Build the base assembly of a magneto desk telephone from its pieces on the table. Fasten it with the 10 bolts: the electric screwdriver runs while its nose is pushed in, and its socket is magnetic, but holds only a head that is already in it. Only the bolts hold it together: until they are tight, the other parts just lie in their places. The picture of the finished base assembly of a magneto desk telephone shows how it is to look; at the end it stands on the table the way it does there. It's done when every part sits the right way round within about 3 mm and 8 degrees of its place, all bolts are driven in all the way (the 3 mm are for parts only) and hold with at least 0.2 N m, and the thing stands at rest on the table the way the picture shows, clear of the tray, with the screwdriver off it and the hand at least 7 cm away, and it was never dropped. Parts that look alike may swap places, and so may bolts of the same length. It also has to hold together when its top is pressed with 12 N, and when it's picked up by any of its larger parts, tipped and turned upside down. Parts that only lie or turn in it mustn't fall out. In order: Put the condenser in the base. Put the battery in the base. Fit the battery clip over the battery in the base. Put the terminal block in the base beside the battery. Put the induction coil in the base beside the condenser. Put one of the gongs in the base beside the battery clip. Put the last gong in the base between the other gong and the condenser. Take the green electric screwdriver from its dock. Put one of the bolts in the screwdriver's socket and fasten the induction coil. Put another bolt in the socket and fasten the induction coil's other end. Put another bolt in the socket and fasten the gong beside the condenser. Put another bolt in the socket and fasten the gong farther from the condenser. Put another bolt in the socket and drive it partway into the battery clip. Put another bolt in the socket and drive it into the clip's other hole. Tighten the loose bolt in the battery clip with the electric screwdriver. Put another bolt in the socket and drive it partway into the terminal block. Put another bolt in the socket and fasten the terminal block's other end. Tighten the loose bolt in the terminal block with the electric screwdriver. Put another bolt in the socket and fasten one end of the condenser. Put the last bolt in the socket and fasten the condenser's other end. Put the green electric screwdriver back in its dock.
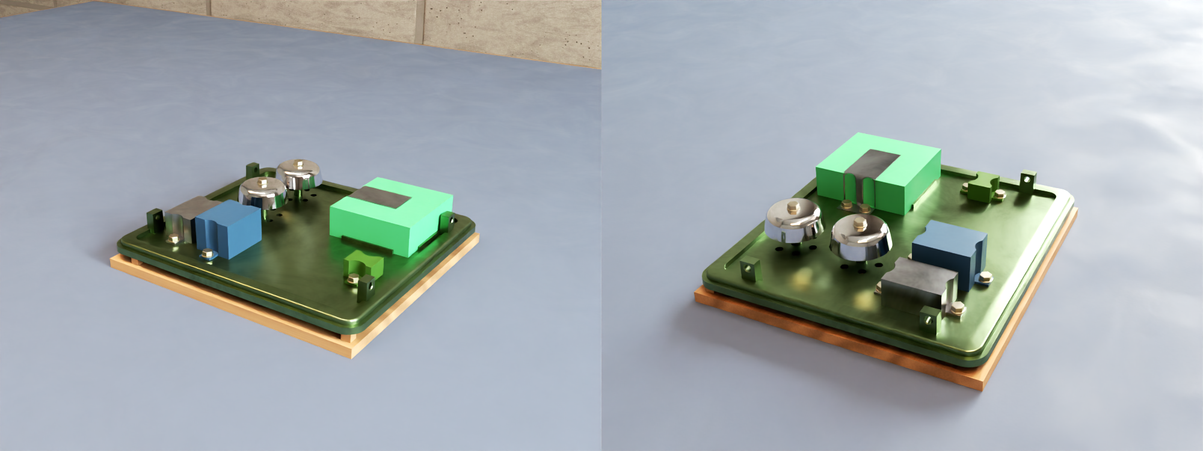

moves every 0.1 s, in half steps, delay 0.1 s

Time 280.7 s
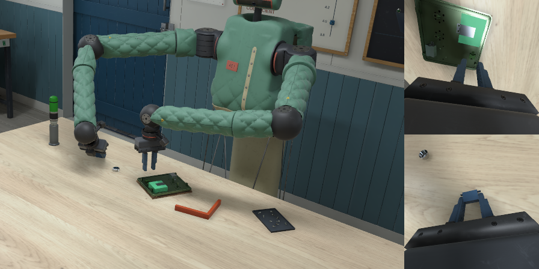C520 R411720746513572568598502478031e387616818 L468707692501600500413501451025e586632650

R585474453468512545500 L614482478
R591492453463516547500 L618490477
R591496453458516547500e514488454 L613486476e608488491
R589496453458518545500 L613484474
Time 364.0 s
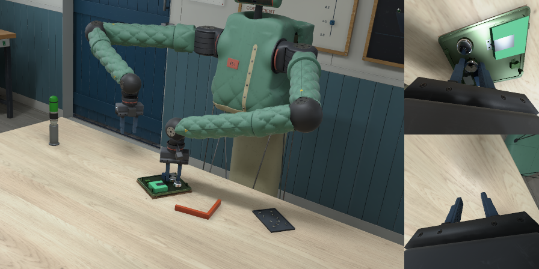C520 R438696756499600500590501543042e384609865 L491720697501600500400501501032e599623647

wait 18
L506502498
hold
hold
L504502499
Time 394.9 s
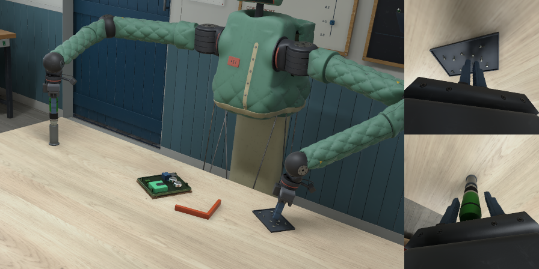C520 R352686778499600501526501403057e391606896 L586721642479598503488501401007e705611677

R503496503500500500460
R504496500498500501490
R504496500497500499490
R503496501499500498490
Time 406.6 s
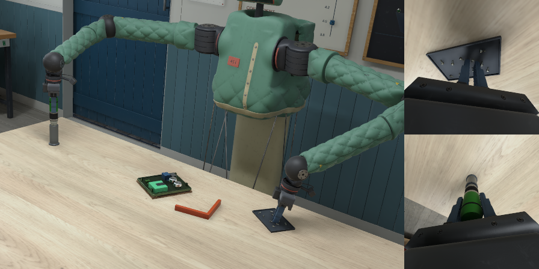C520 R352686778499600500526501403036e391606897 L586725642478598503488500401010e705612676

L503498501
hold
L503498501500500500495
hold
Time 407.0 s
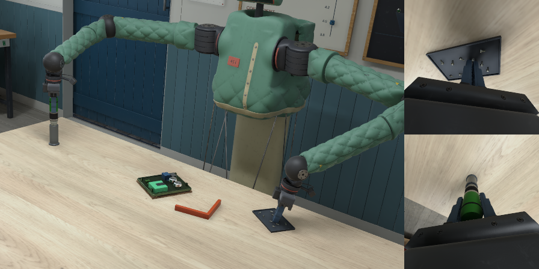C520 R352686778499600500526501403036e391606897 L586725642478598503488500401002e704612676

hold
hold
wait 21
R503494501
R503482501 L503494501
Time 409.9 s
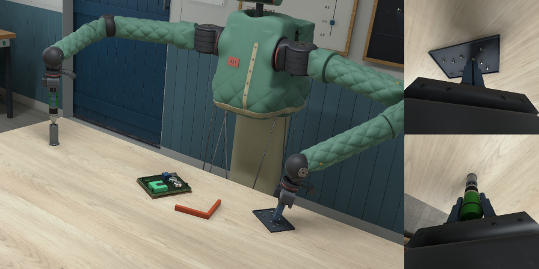C520 R351678778499600500526501403036e392605897 L586722642479598503488500401002e705612677

R506388500 L481474512486516502500
R532410483500490500500 L472484516481522501500
R559432464500480500500e488484470 L464490519478524500500
R581460448500472500500 L463496521478524500500
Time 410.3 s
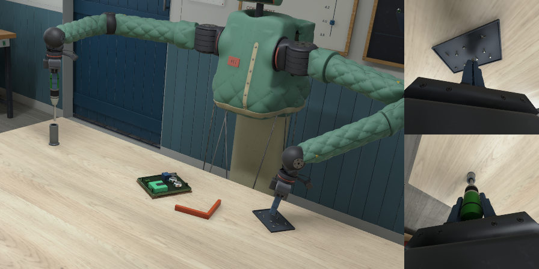C520 R355658777499600500530500405036e392602899 L582718644478597495476490403002e706611677

R591476442500468500500 L464496523476524499500
R597488442500466500500 L469496525476526499500
R602488442500466500500e482496445 L468490523477526496500
R604494443500466500500 L468490522477524496500
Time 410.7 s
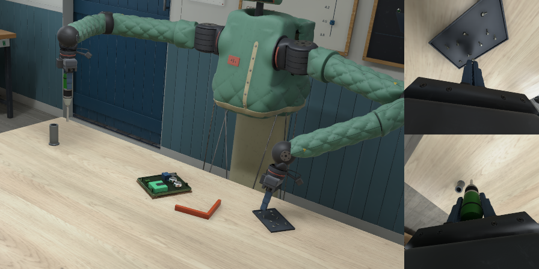C520 R373654765499600500551501414036e390601892 L574717649477596483459475412002e702612674

R601498440500468500500 L464490519477524496500
R597500442500468500500e482500428 L469494519477524496500
R596494440500466500500 L468492522477524496500
R597494442499466498500e485494420 L467492524476524494500
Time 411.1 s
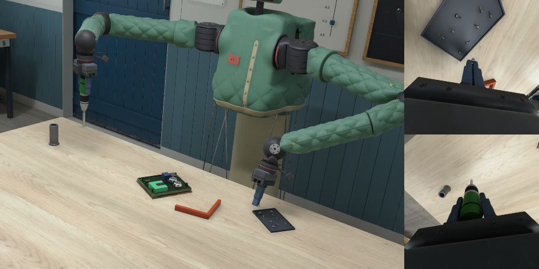C520 R393655752498600500570501428036e386600880 L567716653476593472444463426002e696613670

R599498441499466498500 L468490523475524493500e458520471
R598496439500466500500e487496408 L464488523475524491500
R597498442500466500500 L464492523477522490500e449524469
R595488442498468501500e494488405 L461488522477520490500
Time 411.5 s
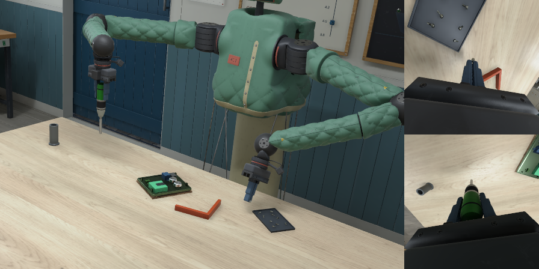C520 R413655740499600500585501447036e384601865 L559714657476588460431455443002e689615666

R599498445500466500500 L467498524476520488500e442524469
R595488442500466500500 L466488522476522488500
R596494440499466498500 L467488524476522488500
R595504442499468498500 L468496523476522488500
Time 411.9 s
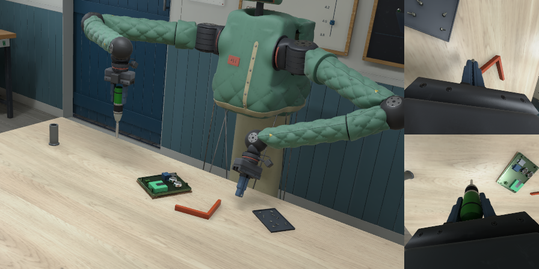C520 R433655727499600500595501469036e383597846 L552713661476583450420454462002e679618660

R595498442500466500500 L468490522475520486500
R595498447500466500500 L467488520477520486500
R599498445498466501500e522504388 L464488523476520484500e423508469
R594496445498468501500 L466488522476518484500
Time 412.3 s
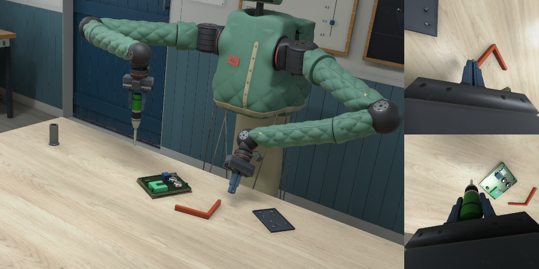C520 R452656715499600500600501493036e385598825 L545712665475576440411458483002e668621656

R594494443500468500500 L466488522475516482500
R595490442499466498500e537500388 L464486523475516482500
R599494445499466498500 L462492524475516482500
R597494446500466500500 L462492524475516482500
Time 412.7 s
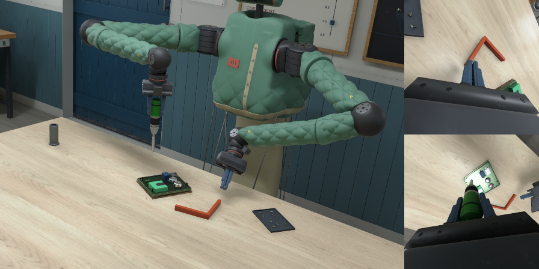C520 R472656703499600500599501516036e391598804 L538710670476568431405468500002e653622650

R594492449500466500500e547502397 L464488523475516482500e410500484
R591492448498468501500 L466490522477514481500
R595490447497468499500 L463488521477514479500
R592494446499468498500e561506404 L467492520479512480500
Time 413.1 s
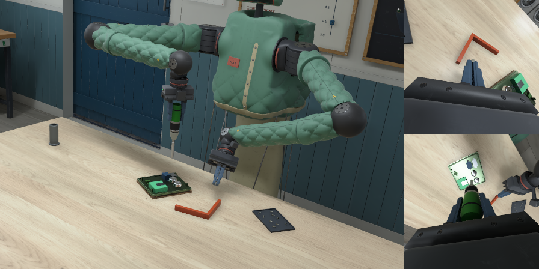C520 R492655692499600499592501539036e401597783 L530709674477559423403482515002e635623647

R589494443500466500500 L468488517480510482500
R587496443498466501500 L473490509483508485500
R587500448498468501500e567510419 L477494501486508486500
R578502454499472498500 L482492492
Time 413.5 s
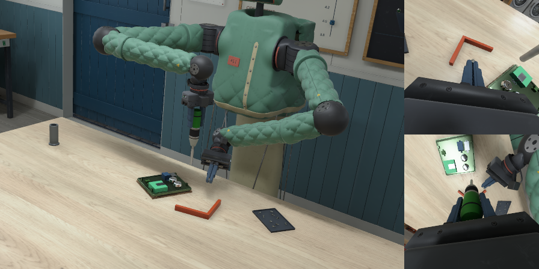C520 R510655679499600499580501560036e413597764 L525708676478551417403496524002e620623646

R565506463500476500500 L488494487496502495500
R539510478500486500500 L495494487
R520514492498492501500 L495498493
R504510500
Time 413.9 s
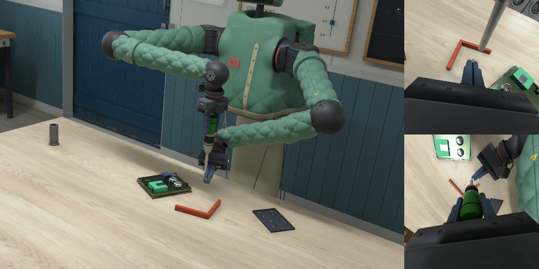C520 R522658672499600500571501570036e424599752 L522707673478549416403500525002e617621646

hold
hold
L501498502
hold
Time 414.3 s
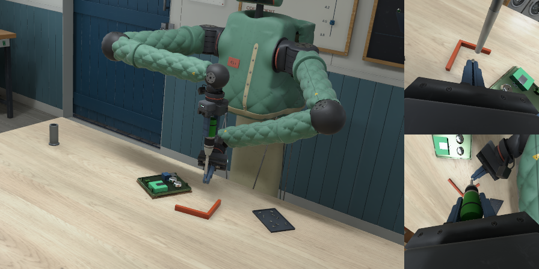C520 R522659672499600499570501571036e424600752 L522707673478549416403500525002e617621646

hold
hold
hold
hold
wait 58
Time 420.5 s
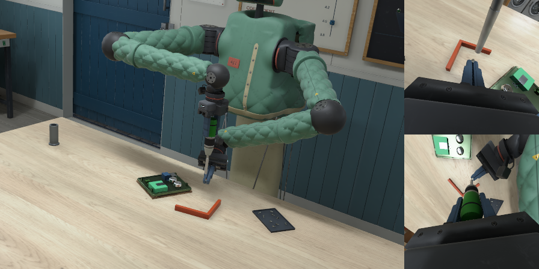C520 R522659672499600499570501571036e424600752 L522707673478549416403500525002e617621646

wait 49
R501500504
R502508506
R504516505e503514497
R502516506
R502512506
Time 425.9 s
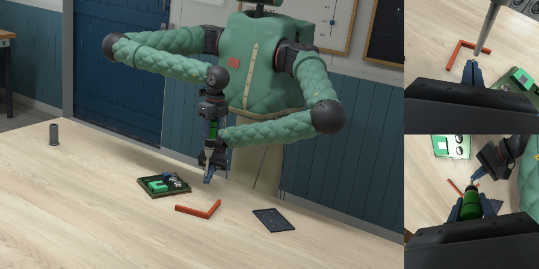C520 R523662672499600499570501571036e424601752 L522707673478549416403500525002e617621646

R502506506 L500496504
R501500504
hold
L501496502
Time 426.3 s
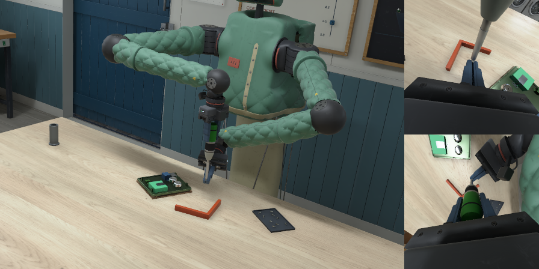C520 R523664673499600499570501571036e425602751 L522707673478549416403500525002e617621646

hold
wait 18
R499496503
R501500502
R501504504500494500500
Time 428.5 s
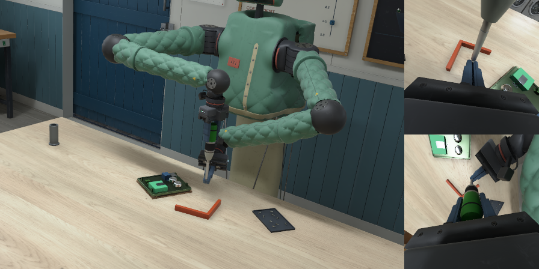C520 R523664672499600499570501571036e425602751 L522707673478549416403500525002e617621646

R500502504500456500500
R500500506499414498500e500508500 L499494503498500501500
R499500507500392500500
R500500504500388500500e503504497
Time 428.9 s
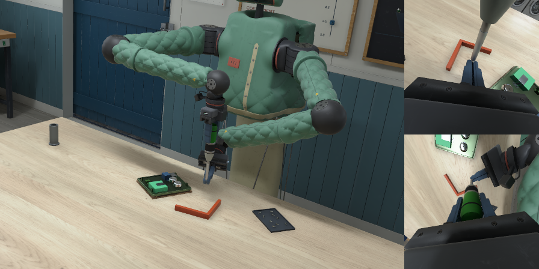C520 R523665673500600499546501589036e424603752 L522707673478550416403500525002e617622646

R499500503500388500500 Le496494500
R499498503500388500500
R499498503499386503500
R499500503499388503500e505508496
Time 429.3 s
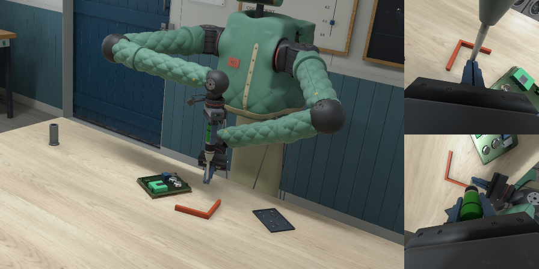C520 R523665673501600499469501595036e424602752 L522707673478550416403500525002e617621646

R499498503500388500500 Le500502500
R497498503500386500500e503502497
R497504503500386500500
R496494501498394501500e503498497
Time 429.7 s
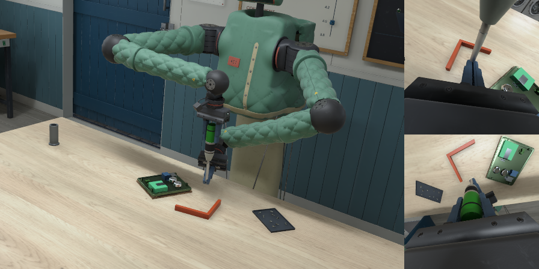C520 R523666673501600501410500544036e424603752 L522708673478550416403500525002e617621646

R499500503498434501500
R499496503498472501500
R499496503
hold
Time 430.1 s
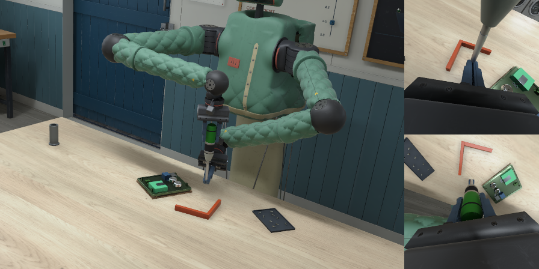C520 R522665673500600500400500495036e424602752 L522707673478549416403500525002e617621646

hold
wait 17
R501498502
R501500502500506500500
R501500502498544501500
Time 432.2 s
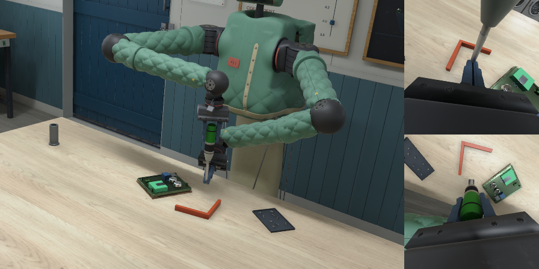C520 R522665673500600501400500495036e424602752 L522707673478549416403500525002e617621646

R499500503498586501500e502508499 L499494503498500501500
R499498503498608501500
R500498504500614500500e502508499 L500494504
R500502506500614500500 Le504512499
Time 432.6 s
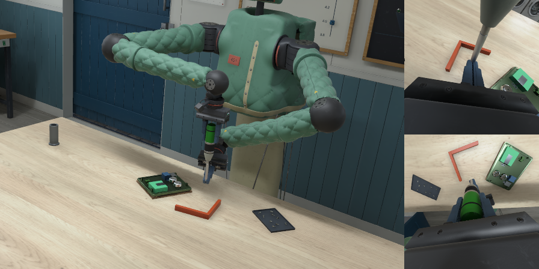C520 R522665673500600500414500552036e424602752 L522707673478549416403500525001e616620646

R501498504498612501500e503508497
R501502504498612501500
R500492500500612500500e505500496
R501496502500614500500
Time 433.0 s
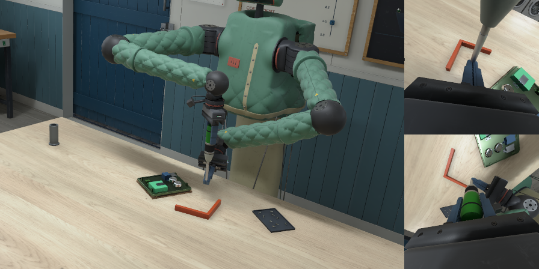C520 R523666673500600499477501597036e424603752 L522707672478549416403500525000e618622646

R500500504500614500500e505508496
R501504504500612500500
R501498502500608500500
R501498502500568500500e505508496
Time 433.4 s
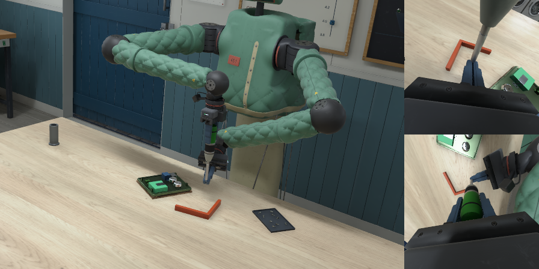C520 R523666673500600500554500584036e424603752 L522707673478549416403500525002e617621646

hold
hold
hold
hold
hold
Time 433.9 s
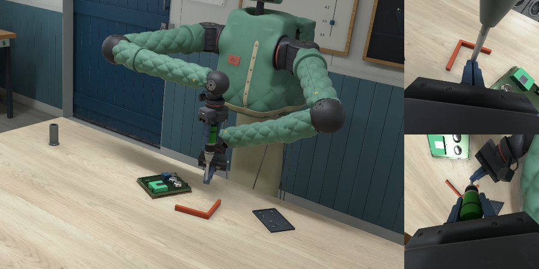C520 R523666673500600499571500571036e424603752 L522707673478549416403500525002e617621646

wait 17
R501498502
R501498502500476500500
R499498503498434501500
R499498503498400501500e502504499
R499498503500388500500 Le500500500
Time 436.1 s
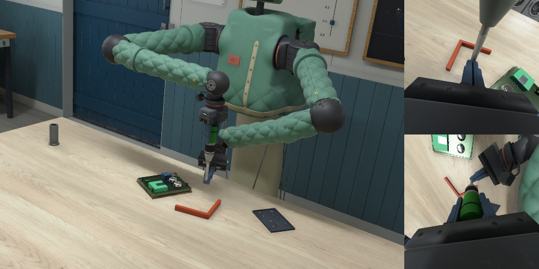C520 R523666673500600500555500584036e425603751 L522707673478549416403500525002e617621646

R499498503500386500500e503500497
R500504504497388499500
R499494503497388499500e502498499
R500498504498386501500
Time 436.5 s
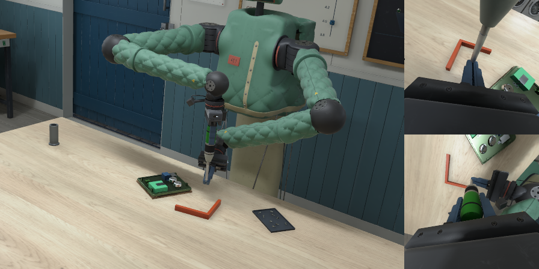C520 R523666673501600500479500598036e424603752 L522708673478549416403500525002e617621646

R500500504498388501500
R500504504500388500500e503508497
R498498501500386500500
R500498500500386500500e505502496
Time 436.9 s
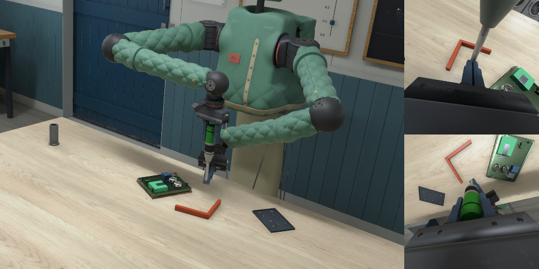C520 R522666673500600500415500552036e424602752 L522708673478549416403500525001e617620646

R499496503498410501500 Le500498500
R500498504498456501500e503504497
R500504504
hold
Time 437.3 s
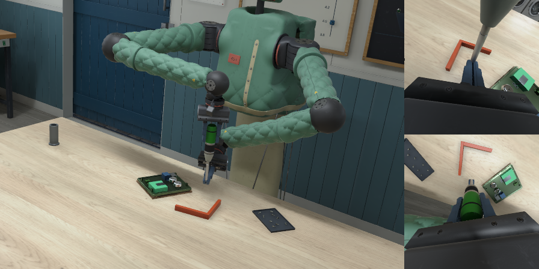C520 R522666673500600500400500495036e425602751 L522708673478549416403500525002e617621646

R499498503498500501500
hold
hold
hold
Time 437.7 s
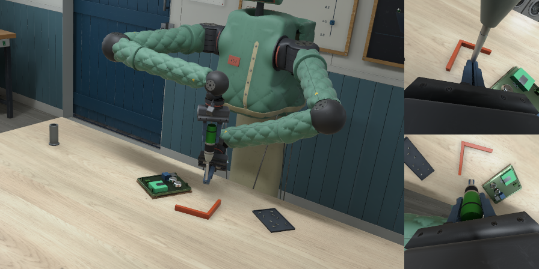C520 R522666673500600500400500495036e424601752 L522707673478549416403500525002e617621646

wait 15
R500498500
R500498500500524500500
R500498500498566501500
R499500503498600501500e502510499
R500500504498612501500
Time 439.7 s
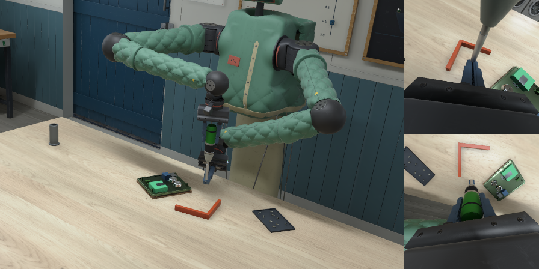C520 R522666673500600501401500514036e425601751 L522707673478549416403500525001e617621646

R500498504498612501500e502508499
R501502504498614501500
R499498503498614501500e503510497
R501500502498612501500
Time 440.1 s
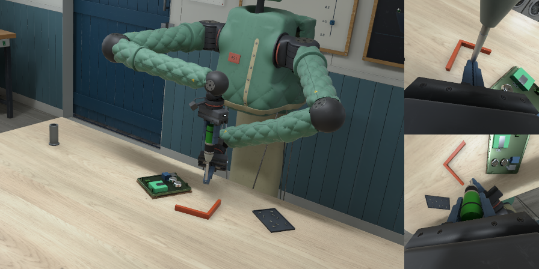C520 R522666673500600500441500581036e424602752 L522707673478549416403500525000e616620646

R501500502498614501500e503512497
R501496502498614501500 Le500496500
R500500506498614501500
R500496504498612501500
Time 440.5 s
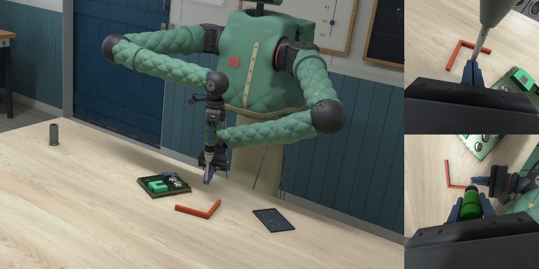C520 R523666673500600500518500598036e424603752 L522708673478549416403500525002e617621646

R500504506500590500500
R499500503500548500500
hold
hold
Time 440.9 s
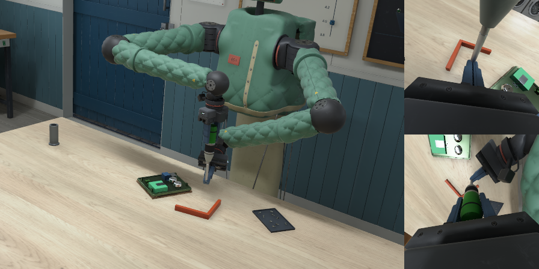C520 R523666673500600499570501571036e424603752 L522707673478549416403500525001e617621646

hold
hold
hold
hold
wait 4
